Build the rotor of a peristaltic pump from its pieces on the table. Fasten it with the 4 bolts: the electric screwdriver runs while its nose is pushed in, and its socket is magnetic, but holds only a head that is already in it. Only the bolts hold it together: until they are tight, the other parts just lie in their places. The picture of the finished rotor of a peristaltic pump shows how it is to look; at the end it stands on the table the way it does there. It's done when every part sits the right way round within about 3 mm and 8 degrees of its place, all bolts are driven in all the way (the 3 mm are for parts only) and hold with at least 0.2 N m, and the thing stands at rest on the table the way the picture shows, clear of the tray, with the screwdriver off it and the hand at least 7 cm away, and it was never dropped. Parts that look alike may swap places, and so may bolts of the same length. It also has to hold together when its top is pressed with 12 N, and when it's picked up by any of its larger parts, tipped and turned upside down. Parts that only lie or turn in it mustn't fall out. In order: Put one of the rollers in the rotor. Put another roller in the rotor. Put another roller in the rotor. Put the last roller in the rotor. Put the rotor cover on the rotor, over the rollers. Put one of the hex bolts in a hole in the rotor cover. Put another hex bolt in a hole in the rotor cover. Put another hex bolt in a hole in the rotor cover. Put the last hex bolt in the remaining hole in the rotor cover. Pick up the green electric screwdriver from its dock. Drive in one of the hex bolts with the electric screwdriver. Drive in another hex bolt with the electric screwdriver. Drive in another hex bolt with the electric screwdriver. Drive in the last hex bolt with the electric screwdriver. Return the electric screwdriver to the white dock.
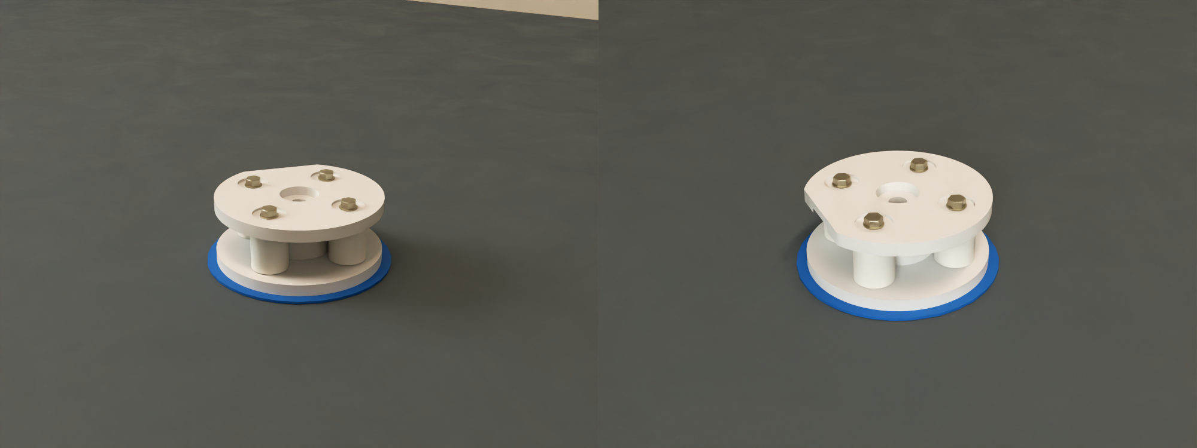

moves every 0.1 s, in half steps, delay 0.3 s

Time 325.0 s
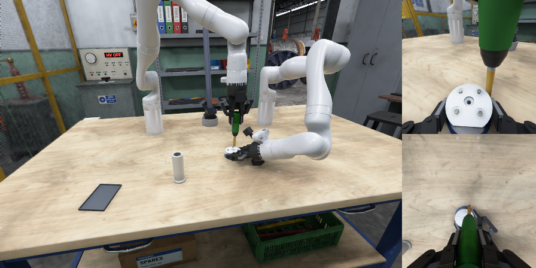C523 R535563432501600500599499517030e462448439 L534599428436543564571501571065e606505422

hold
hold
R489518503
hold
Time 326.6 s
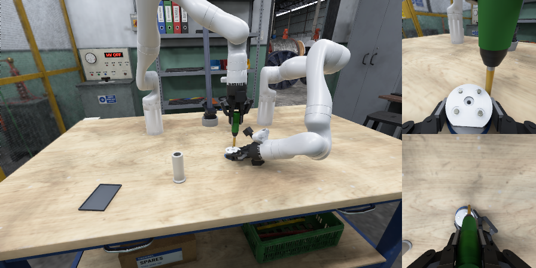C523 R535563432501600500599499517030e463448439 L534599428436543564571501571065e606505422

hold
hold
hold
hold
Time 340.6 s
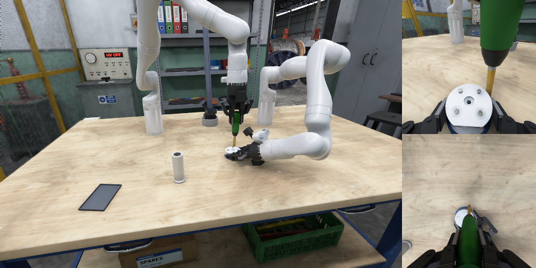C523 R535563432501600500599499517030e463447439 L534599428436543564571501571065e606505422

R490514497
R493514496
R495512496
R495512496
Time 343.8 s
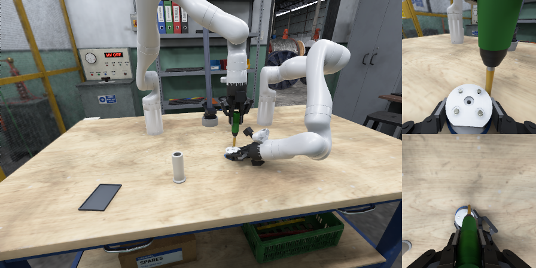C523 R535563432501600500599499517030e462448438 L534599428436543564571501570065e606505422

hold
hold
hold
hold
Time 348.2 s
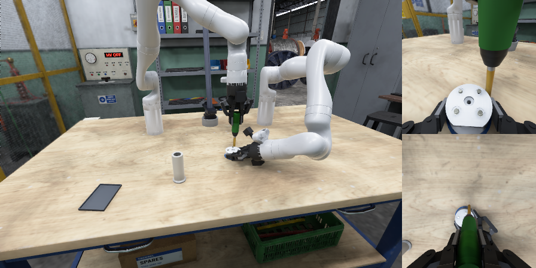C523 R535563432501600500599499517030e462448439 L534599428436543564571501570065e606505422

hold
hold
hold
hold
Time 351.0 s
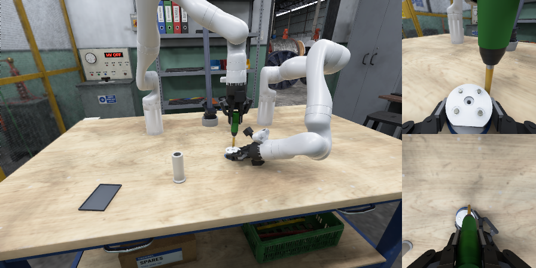C523 R534563432501600500599499517030e462447439 L534599428436543564571501570065e606505422

R494514498
R496514501
R493514502
R490512505
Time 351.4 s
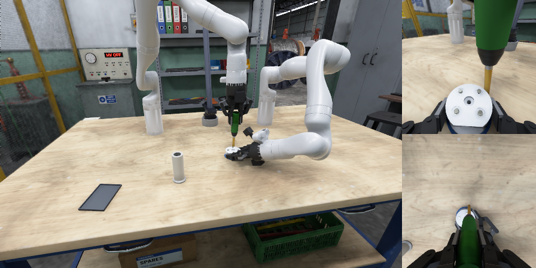C523 R534563431501600501599499517030e462448438 L534599428436543564571501570065e606505422

R488514505
hold
R489514503
hold
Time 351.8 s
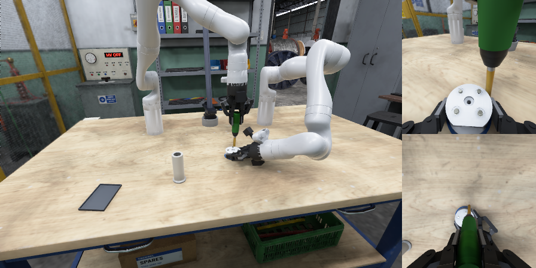C523 R535563431501600500599499517030e463448438 L534599428436543564571501570065e606505422

hold
hold
hold
hold
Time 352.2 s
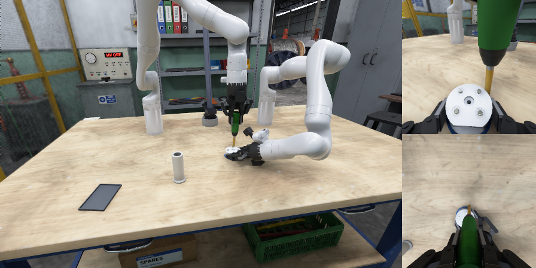C523 R534563432501600500599499517030e463448439 L534599428436543564571501570065e606505422

hold
R491516502
hold
hold
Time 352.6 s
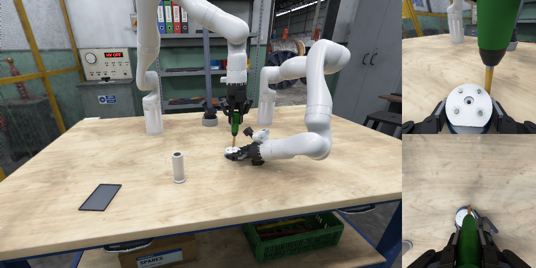C523 R534563432501600500599499517030e463448439 L534599428436543564571501570065e606505422

R489518503
hold
hold
hold
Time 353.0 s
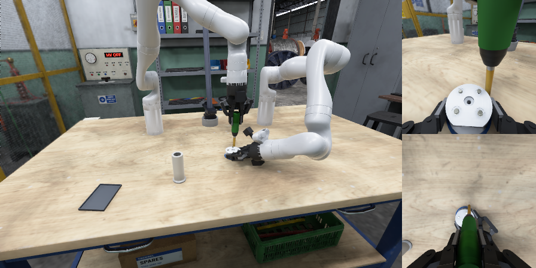C523 R535563432501600500599499517030e463448439 L534599428436543564571501570065e606505422

hold
hold
hold
hold
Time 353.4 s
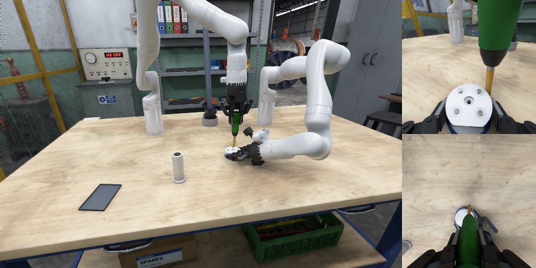C523 R535563432501600500599499517030e462447439 L534599428436543564571501570065e606505422

hold
hold
hold
R489520501
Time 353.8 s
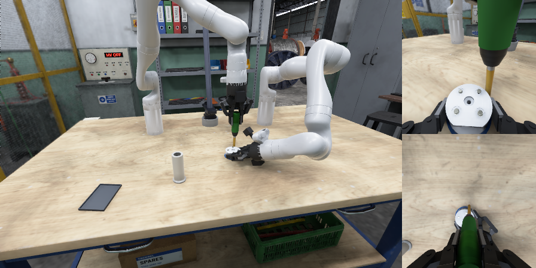C523 R535563432501600500599499517030e462447439 L534599428436543564571501570065e606505422

hold
R489520503
hold
R486518504
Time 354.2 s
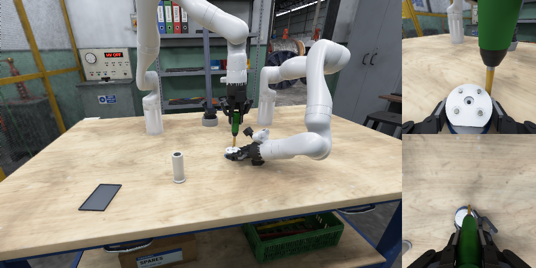C523 R535563432502600500599498517030e462447439 L534599428436543564571501570065e606505422

hold
hold
R489520503
hold
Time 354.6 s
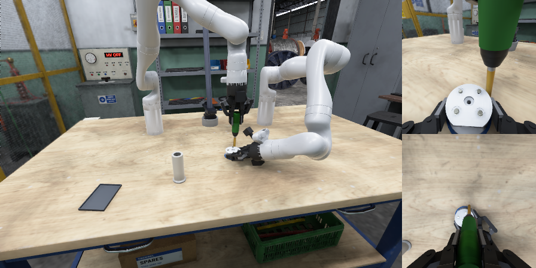C523 R535563432502600500599499517030e462447439 L534599428436543564571501570065e606505422

hold
hold
hold
hold
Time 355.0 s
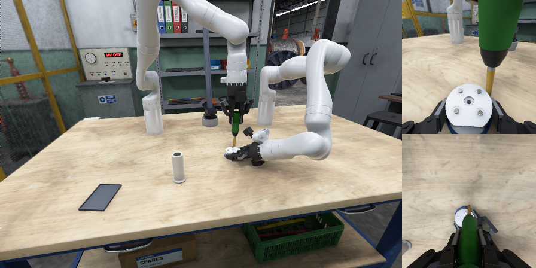C523 R535563432502600500599498517030e462447439 L534599428436543564571501570065e606505422

R489518503
hold
hold
hold
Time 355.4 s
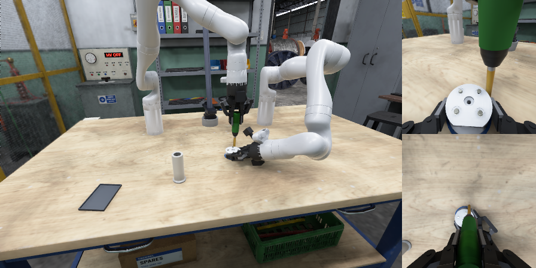C523 R535563432502600500599498517030e462447439 L534599428436543564571501570065e606505422

hold
hold
hold
hold
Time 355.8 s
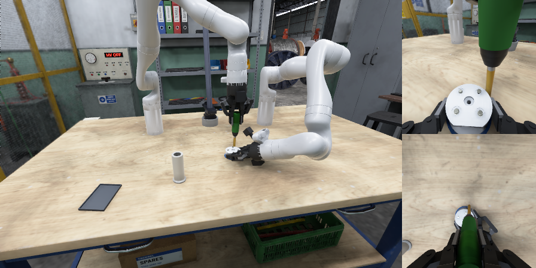C523 R535563432501600500599499517030e463448439 L534599428436543564571501570065e606505422

hold
hold
hold
hold
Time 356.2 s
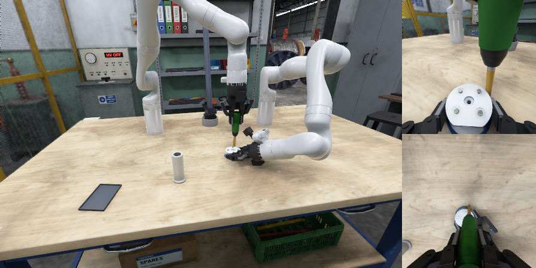C523 R535563432501600500599499517030e463448439 L534599428436543564571501570065e606505422

hold
hold
hold
hold
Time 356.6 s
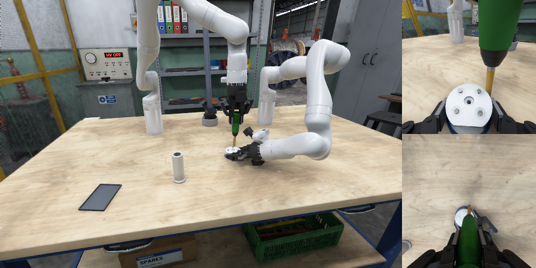C523 R535563432501600500599499517030e463448439 L534599428436543564571501570065e606505422

R489520503
hold
R487520502
hold
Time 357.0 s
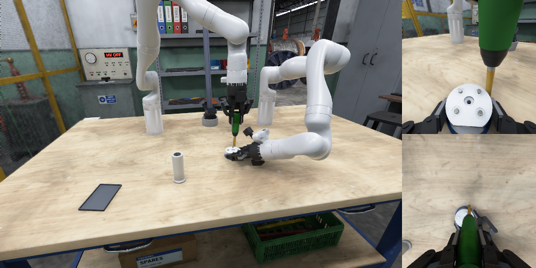C523 R535563432501600500599499517030e462448439 L534599428436543564571501570065e606505422

hold
hold
hold
hold
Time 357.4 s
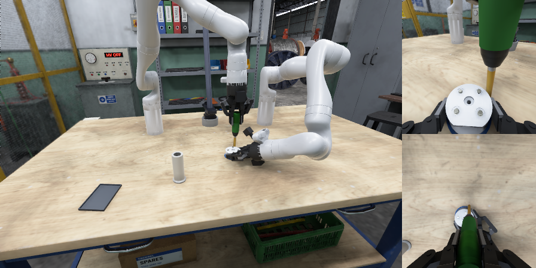C523 R535563431502600500599498517030e462447439 L534599428436543564571501571065e606505422

hold
hold
hold
R489518503
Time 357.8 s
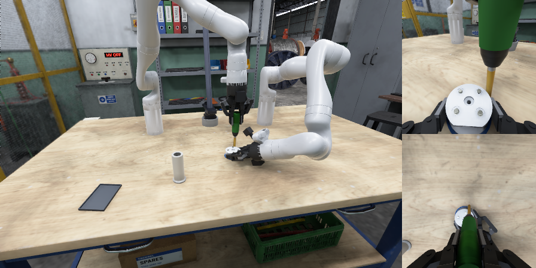C523 R535563431502600500599498517030e462447439 L534599428436543564571501570065e606505422

hold
R489518503
hold
R488520505
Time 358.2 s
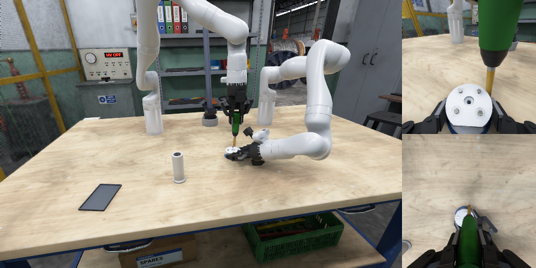C523 R535563431502600500599498517030e462448439 L534599428436543564571501571065e606505422

hold
hold
R487518502
hold
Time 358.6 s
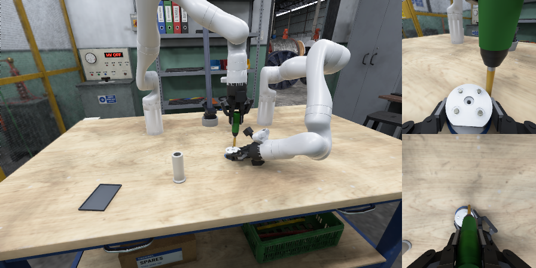C523 R535563431502600500599498517030e462448439 L534599428436543564571501571065e606505422

hold
hold
hold
hold
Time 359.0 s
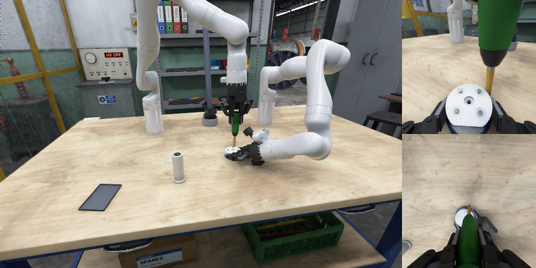C523 R535563432501600500599499517030e462447439 L534599428436543564571501571065e606505422

hold
hold
hold
hold
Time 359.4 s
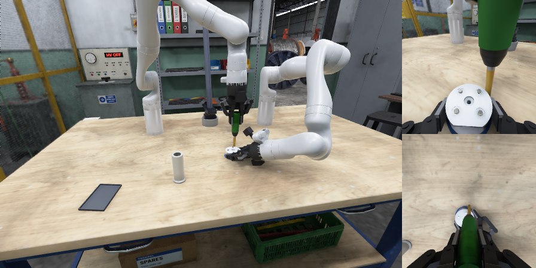C523 R535563432501600500599499517030e462448439 L534599428436543564571501571065e606505422

hold
hold
R489516501
R490514499
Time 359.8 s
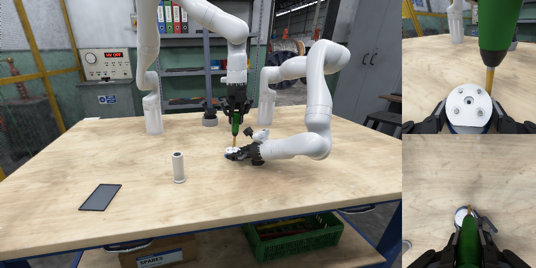C523 R535563432501600500599499517030e462448439 L534599428436543564571501571065e606505422

R494514500
R495514503
R494514505
R491514508
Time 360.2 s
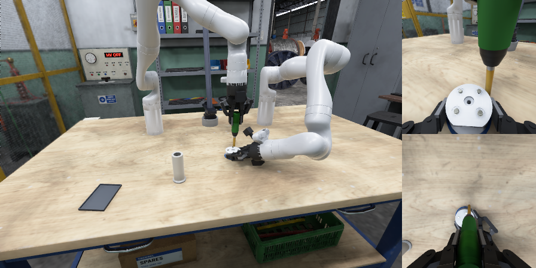C523 R535563431501600500599499517030e462448438 L534599428436543564571501571065e606505422

R488514507
R486514506
R484514506
R485514502
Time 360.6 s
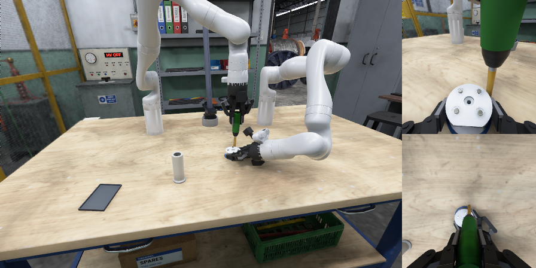C523 R535563432501600500599499517030e463448439 L534599428436543564571501571065e606505422

R485514500
R489514497
R490514497
R493514496
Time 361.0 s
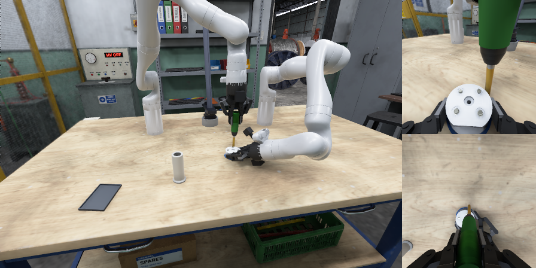C523 R534563432501600500599499517030e462447439 L534599428436543564571501571065e606505422

R495514496
R494514498
R494514500
R493514504
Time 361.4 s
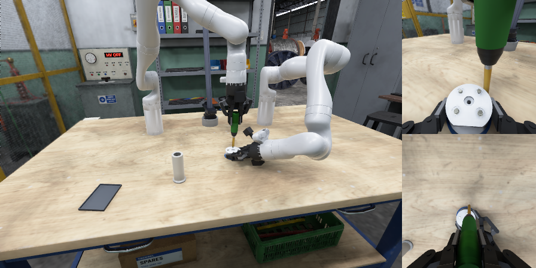C523 R534563431501600500599499517030e462448438 L534599428436543564571501571065e606505422

R490514505
hold
hold
R489516503
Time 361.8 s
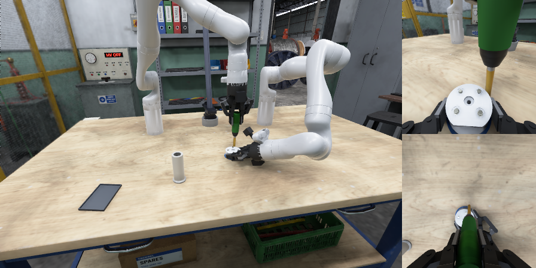C523 R535563431501600500599499517030e463448438 L534599428436543564571501571065e606505422

hold
hold
hold
hold
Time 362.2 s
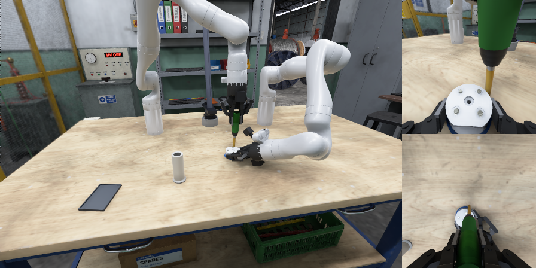C523 R535563432501600500599499517030e463448439 L534599428436543564571501571065e606505422

hold
hold
R489518501
hold
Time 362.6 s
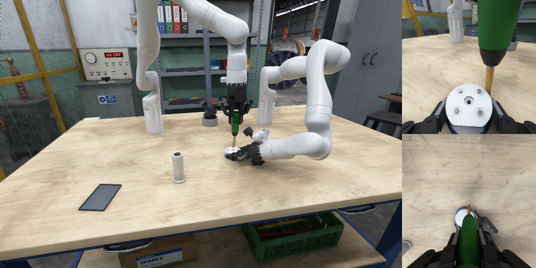C523 R534563432501600500599499517030e462448439 L534599428436543564571501571065e606505422

hold
R489520503
hold
hold
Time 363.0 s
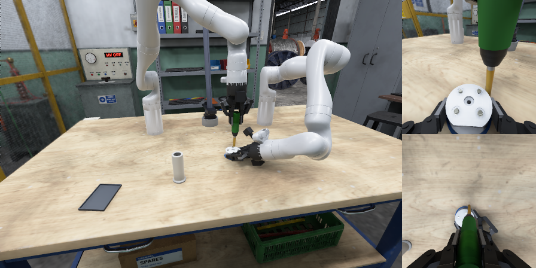C523 R535563431501600500599499517030e462448438 L534599428436543564571501571065e606505422

hold
hold
hold
hold
